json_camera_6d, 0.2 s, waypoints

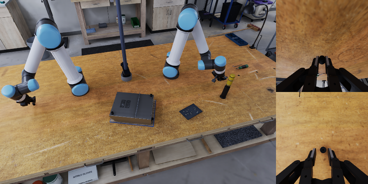R -834 77 1318, -11 30 95, 97 -18 17, 32. L 702 -116 1464, 37 39 84, -69 -50 53, 16. Camera 999, -2 -73 -69
{"right": {"position": [-0.834, 0.077, 1.318], "rotation": [-0.225, -0.936, 0.269, 0.968, -0.185, 0.167], "gripper": 0.032}, "left": {"position": [0.702, -0.116, 1.464], "rotation": [-0.627, 0.775, -0.086, -0.686, -0.495, 0.533], "gripper": 0.016}}

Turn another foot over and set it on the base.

{"right": {"position": [-0.834, 0.077, 1.318], "rotation": [-0.225, -0.937, 0.269, 0.968, -0.185, 0.167], "gripper": 0.031}, "left": {"position": [0.691, -0.141, 1.427], "rotation": [-0.654, 0.749, -0.100, -0.667, -0.509, 0.544], "gripper": 0.012}}
